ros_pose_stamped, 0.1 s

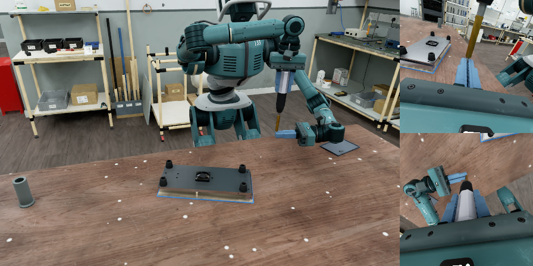R 434 14 317, 0 0 -100, -35 -94 0, 29. L 435 23 133, -35 -94 -6, -94 35 0, 2. Base. Camera 1293 -551 656, -85 26 -47, 29 96 1
right_pose: {position: {x: 0.4336, y: 0.0141, z: 0.3165}, orientation: {x: 0.984, y: -0.177, z: 0.002, w: 0.002}}
right_gripper: {position: 0.0295}
left_pose: {position: {x: 0.4347, y: 0.0232, z: 0.1330}, orientation: {x: 0.417, y: -0.599, z: 0.390, w: 0.561}}
left_gripper: {position: 0.0020}
base: {forward: 0.0000, left: 0.0000, turn_left: 0.000}

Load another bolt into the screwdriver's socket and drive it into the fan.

right_pose: {position: {x: 0.4337, y: 0.0141, z: 0.3073}, orientation: {x: 0.984, y: -0.177, z: 0.001, w: 0.001}}
right_gripper: {position: 0.0002}
left_pose: {position: {x: 0.4346, y: 0.0231, z: 0.1339}, orientation: {x: 0.417, y: -0.598, z: 0.391, w: 0.562}}
left_gripper: {position: 0.0044}
